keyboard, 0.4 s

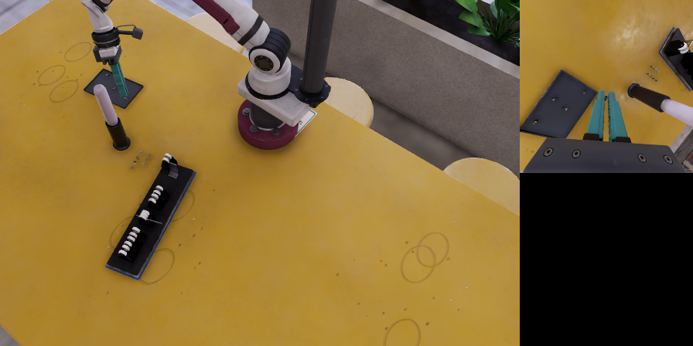R -375 1046 899, 12 91 -38, 8 -40 -91, 6. Camera 1875, 0 85 52, 100 0 0

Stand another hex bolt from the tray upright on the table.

> d35 r17 s44 k10 e18 l12 x6
